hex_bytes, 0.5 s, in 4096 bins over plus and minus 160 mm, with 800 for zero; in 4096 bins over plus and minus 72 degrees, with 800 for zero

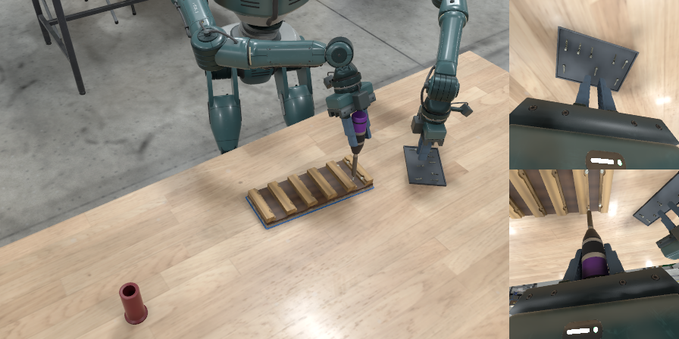R 254 775 907, 29 88 -38, 79 0 61, 36. L 451 898 988, 0 100 -1, -6 -1 -100, 14. Base. Camera 949, 0 70 72, 100 -1 0

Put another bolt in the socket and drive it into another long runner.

800800800800800800FFF8078197FE8067FD800DE7800800800
